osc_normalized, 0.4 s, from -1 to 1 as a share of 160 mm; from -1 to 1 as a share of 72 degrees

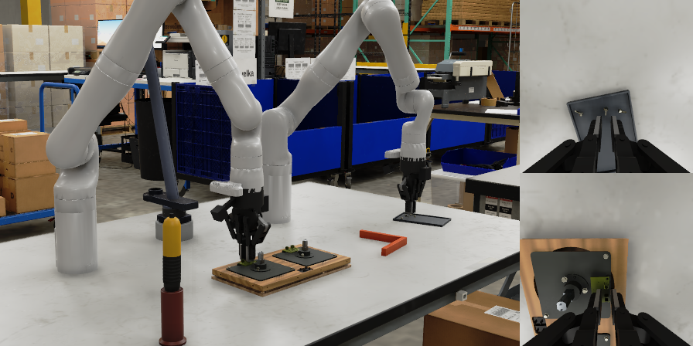R 360 -78 818, 0 2 -100, -100 1 0, 13. L 323 640 802, 0 0 -100, -5 100 0, 13. Camera 1469 -1156 1275, -69 70 -18, 71 71 1

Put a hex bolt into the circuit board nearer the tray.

[-0.001, -0.010, 0.134, 0.000, 0.000, 0.000, 0.70, -0.057, -0.018, -0.045, 0.000, 0.000, -0.009, 1.00]
